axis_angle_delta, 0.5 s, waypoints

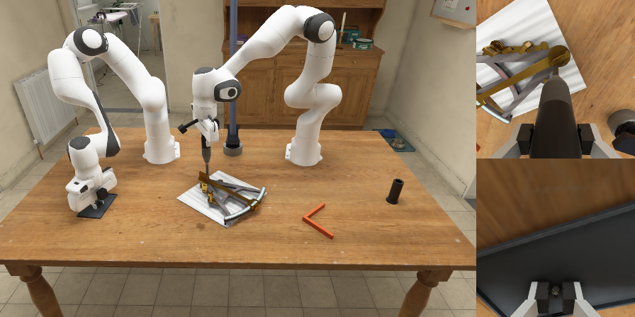R 444 -527 15, 0 0 -100, -90 43 0, 11. L 297 -102 229, 2 -2 -100, -91 -42 -1, 37. Camera 1387 28 822, -85 0 -53, -1 100 1

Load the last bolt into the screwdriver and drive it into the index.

right position: 0.3 0.6 2.3; gripper: 1.4
left position: 0.0 0.1 -0.4; rotation: -0.94 -0.29 -0.16 0.2; gripper: 2.7
